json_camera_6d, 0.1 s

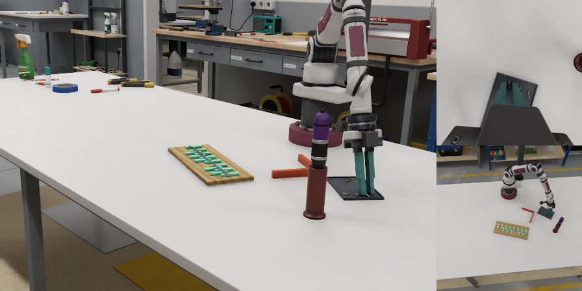R 345 102 1256, 7 100 0, -95 6 -29, 11. Camera 1213, 2 -96 -27
{"arm": {"position": [0.345, 0.102, 1.256], "rotation": [0.293, -0.023, -0.956, -0.954, 0.062, -0.294], "gripper": 0.011}}

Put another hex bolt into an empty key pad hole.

{"arm": {"position": [0.346, 0.103, 1.257], "rotation": [0.294, -0.023, -0.956, -0.954, 0.062, -0.295], "gripper": 0.011}}
